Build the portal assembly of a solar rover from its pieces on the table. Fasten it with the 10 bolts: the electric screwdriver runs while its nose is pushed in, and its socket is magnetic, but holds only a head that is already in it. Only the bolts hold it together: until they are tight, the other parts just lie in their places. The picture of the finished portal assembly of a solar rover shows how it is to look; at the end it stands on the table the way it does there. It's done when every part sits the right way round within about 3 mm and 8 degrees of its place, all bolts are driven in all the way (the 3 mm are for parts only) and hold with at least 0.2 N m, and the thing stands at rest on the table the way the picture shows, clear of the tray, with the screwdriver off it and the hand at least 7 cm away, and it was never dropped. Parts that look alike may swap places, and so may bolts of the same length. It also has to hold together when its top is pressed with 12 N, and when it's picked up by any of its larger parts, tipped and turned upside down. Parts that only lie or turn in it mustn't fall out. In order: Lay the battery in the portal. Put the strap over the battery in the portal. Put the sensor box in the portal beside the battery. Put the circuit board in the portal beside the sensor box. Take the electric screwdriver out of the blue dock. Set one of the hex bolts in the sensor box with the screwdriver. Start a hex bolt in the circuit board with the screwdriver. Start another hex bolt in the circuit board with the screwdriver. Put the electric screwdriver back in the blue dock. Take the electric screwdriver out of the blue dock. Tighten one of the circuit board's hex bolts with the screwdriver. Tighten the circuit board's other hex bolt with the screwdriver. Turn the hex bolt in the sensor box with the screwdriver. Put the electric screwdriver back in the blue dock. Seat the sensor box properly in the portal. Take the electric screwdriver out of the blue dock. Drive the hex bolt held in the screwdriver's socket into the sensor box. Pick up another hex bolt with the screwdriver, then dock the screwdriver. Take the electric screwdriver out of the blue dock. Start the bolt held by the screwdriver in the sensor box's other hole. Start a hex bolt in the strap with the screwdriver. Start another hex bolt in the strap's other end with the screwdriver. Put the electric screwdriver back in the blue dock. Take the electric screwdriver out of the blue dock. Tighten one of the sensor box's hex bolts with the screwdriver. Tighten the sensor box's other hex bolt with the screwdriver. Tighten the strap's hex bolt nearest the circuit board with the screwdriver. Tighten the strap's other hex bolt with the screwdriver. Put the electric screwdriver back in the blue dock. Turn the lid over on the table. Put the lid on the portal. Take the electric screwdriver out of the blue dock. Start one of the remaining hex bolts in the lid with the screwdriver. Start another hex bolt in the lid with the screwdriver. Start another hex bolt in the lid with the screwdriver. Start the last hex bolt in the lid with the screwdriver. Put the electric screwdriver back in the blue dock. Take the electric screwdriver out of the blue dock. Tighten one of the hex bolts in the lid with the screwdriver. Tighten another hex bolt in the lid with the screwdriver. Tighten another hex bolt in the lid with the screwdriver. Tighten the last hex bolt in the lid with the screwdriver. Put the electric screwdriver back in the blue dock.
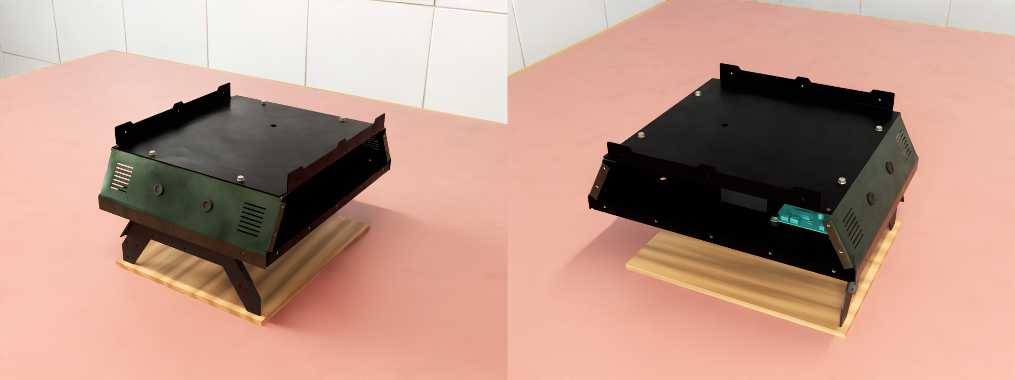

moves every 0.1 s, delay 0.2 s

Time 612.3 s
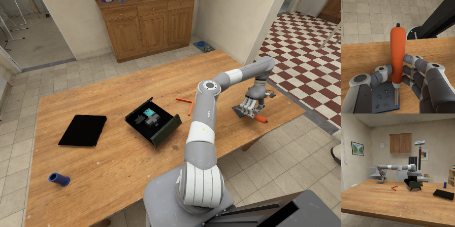C553 R627674383496585448404482478023t500474675i530520678m500520678r470521678e545617368

hold
hold
hold
hold
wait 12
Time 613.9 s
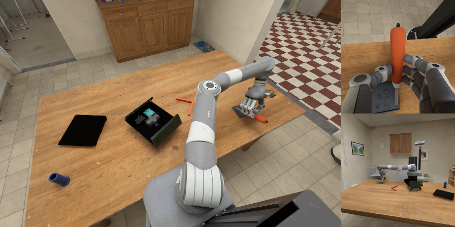C553 R627674383496585448404482478023t500474675i530520678m500520678r470521678e545617368

hold
hold
hold
hold
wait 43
